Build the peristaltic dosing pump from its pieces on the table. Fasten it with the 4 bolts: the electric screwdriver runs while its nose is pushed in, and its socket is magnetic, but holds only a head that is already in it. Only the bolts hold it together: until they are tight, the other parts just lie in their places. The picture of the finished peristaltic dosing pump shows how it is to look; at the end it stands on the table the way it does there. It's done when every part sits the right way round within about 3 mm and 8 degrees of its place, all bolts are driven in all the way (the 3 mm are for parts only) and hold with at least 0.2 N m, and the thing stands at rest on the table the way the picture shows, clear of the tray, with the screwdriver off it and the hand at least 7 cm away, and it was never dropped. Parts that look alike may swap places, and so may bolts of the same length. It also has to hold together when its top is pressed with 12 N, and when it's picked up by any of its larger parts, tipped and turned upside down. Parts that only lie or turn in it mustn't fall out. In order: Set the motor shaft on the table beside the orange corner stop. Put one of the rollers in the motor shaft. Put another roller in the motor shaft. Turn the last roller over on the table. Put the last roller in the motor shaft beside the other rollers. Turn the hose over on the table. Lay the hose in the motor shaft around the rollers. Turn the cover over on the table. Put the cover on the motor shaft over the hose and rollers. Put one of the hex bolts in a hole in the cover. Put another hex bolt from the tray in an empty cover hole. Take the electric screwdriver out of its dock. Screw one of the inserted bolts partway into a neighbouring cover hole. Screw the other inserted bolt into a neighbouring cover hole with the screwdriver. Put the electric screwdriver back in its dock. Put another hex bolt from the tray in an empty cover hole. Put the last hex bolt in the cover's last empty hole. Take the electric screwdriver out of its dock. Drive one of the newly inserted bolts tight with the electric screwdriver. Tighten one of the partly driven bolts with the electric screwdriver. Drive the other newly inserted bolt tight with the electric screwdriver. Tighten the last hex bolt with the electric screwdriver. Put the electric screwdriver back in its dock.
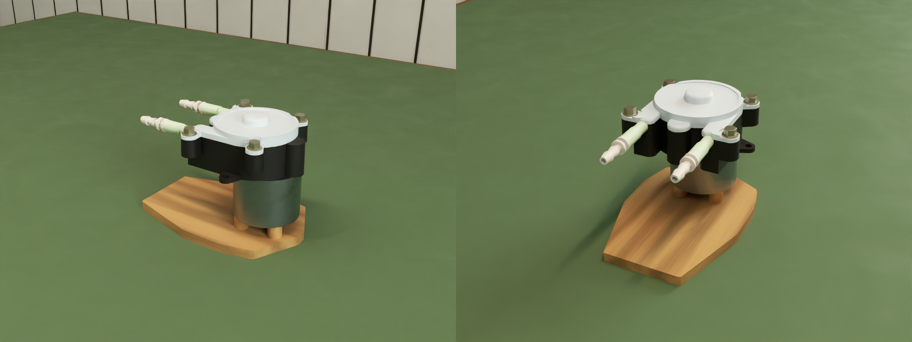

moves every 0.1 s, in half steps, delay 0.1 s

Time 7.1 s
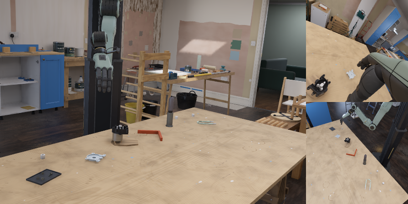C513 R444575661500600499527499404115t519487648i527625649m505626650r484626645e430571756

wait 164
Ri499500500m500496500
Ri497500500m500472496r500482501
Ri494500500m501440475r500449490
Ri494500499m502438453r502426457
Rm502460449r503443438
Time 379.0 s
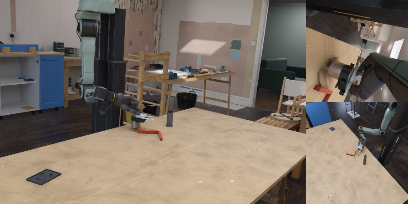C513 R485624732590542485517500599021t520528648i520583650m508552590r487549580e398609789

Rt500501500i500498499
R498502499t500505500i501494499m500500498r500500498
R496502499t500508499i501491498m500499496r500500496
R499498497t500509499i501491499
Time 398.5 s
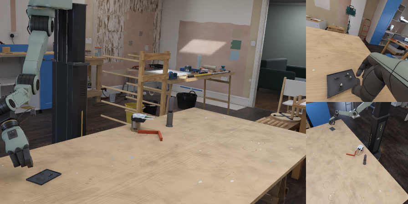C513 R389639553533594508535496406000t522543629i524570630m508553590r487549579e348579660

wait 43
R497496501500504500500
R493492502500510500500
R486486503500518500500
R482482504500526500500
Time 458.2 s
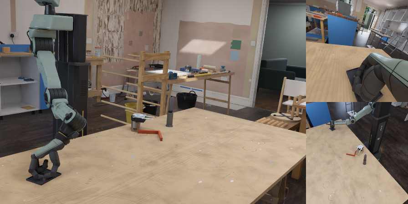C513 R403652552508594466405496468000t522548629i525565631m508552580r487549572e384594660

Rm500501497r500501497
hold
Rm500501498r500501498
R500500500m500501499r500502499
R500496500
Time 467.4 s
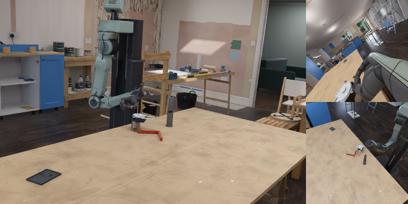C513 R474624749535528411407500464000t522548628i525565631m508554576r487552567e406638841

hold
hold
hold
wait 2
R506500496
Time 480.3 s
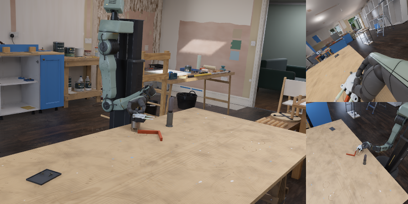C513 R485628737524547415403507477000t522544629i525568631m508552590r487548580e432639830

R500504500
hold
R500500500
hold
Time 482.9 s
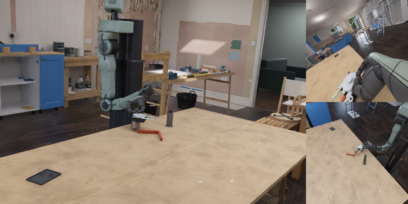C513 R483629740524547415403507476000t523544629i524568631m508552590r487548580e429639832

R500502500
R502502501t499501500
R499502502
Rt498500500
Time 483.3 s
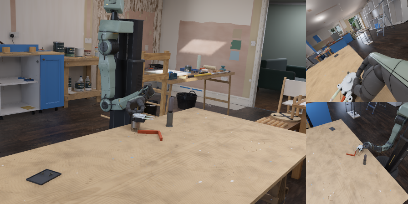C513 R483629740524547415403507476000t523545628i524568631m508552590r487548580e428639832

hold
Ri500499500
hold
Rt497500500
Rt497497500i500504500
R500498500t497496500
R498494506
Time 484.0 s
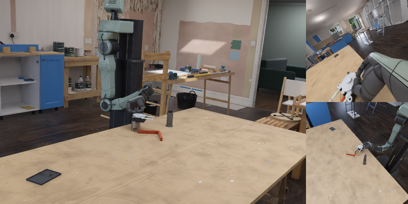C513 R483629740524547415403507476000t523544628i524569631m508553590r487548580e428639832

R493490519t501498500
R489494530t502500500i500499500
R485498535
R485502535t501501500
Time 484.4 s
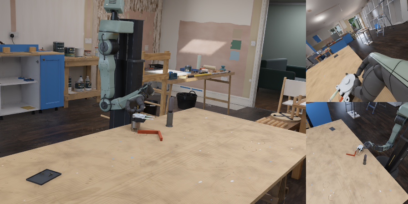C513 R482628744524547415403507476003t522541629i524572631m508553590r487548580e426639833

R487502529t500501500
R490502520
hold
R499500502
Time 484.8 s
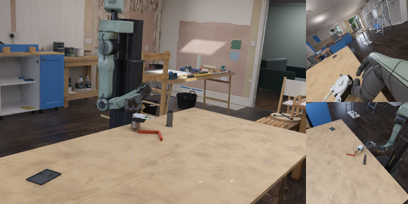C513 R479628750524547415403507476001t522542629i524571631m508553590r487548580e421639835

hold
hold
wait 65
R500496500
R499486502
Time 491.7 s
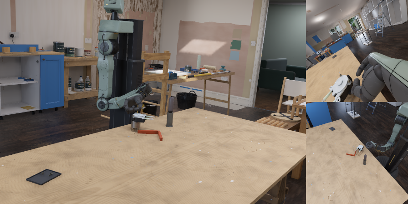C513 R479628751524547415403507476001t522542629i524571631m508553590r487548580e421639835

R495480507
R481486516
R468494524
R465498525
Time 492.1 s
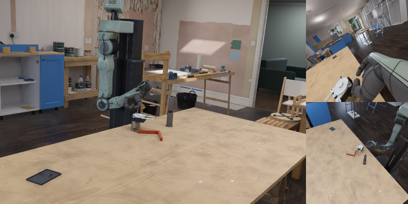C513 R477625753524547415403507476001t522542629i524571631m508553590r487548580e420639836

R473500520
R486500510
hold
hold
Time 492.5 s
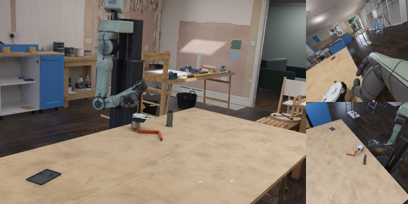C513 R471625757525547415403507476001t522542629i524571631m508553590r487548580e414639838

hold
B499500500
B492500500
B480500500
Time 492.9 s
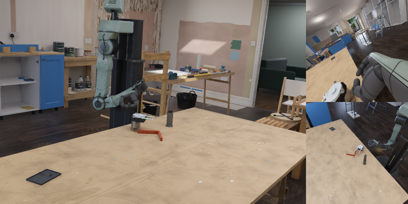C513 R471625757524547415403507476001t522542629i524571631m508553590r487548580e414639838

B468500499
B458500499
B451500499
B447500500
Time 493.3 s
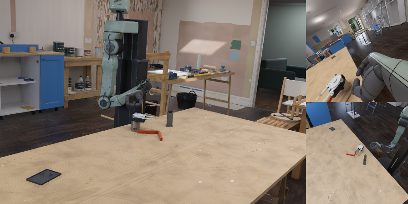C513 R481625769524547415403507476001t522542629i524571631m508553590r487548580e422639848

B446500499
R500500500 B448500499
B454500499
B462500500
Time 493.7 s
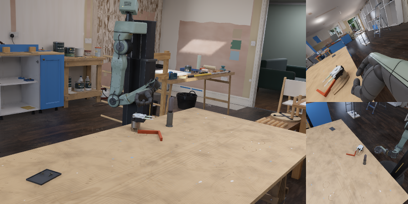C513 R495625787524547415403507477001t522542629i524571631m508553590r487548580e437639866

B471500500
B483500500
hold
R497502497500500500500
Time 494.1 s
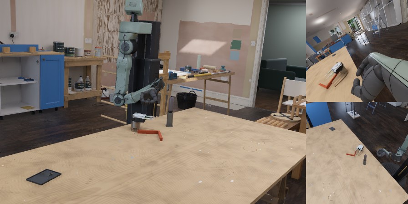C513 R502624796524547415403507477001t522542629i524571631m508553590r487548580e445639876

hold
hold
R503498503
hold
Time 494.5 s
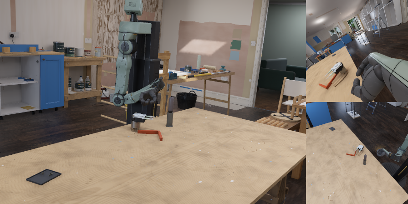C513 R502625795524547415403507477001t522542629i524571631m508553590r487548580e445639876

hold
hold
R500500500
hold
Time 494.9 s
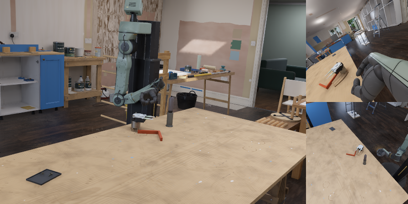C513 R502625795524547415403507477001t522542629i524571631m508553590r487548580e445639876

R500500500
hold
hold
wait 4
R500500500502498501500
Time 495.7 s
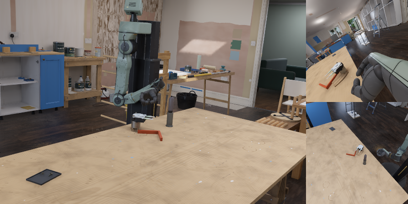C513 R502625795524547415403507477001t522542629i524571631m508553590r487548580e445639876

R504502500506494507500
R507504498511490510500
R509504499514484514500
R511504498516480519500
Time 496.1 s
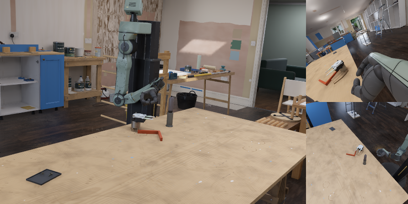C513 R503625795526553419404503471001t522542629i524571631m508553590r487548580e445639876

R511506498520478520500
R514506497520478520500
R514508497520478520500
R514510497520476520500
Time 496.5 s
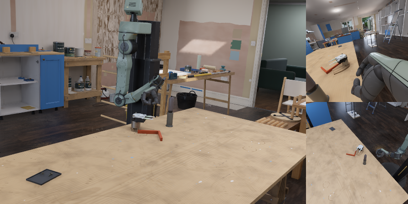C513 R506627795528569433411494456001t522542629i524571631m508553590r487548580e447639876

R513510499518476520500
R513510500518476520500
R512512502518474520500
R513514505516472519500
